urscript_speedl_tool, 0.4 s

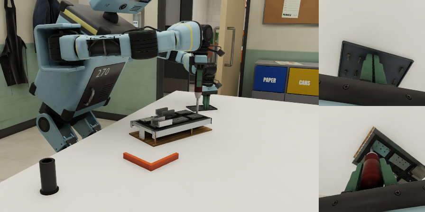R 172 220 1237, 0 100 0, -6 0 -100, 34. L 261 407 1551, 0 100 -1, -92 0 -39, 2. Base. Camera 422, 0 25 97, 100 -2 0

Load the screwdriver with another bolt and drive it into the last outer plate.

speedl(in_tool([-0.001, 0.002, 0.006, 0.00, 0.00, 0.00]), a=5) # right
rq_move(254) # right
speedl(in_tool([0.001, 0.000, -0.034, 0.00, 0.00, 0.00]), a=5) # left
rq_move(255) # left
set_base([0.000, 0.000, 0.000])
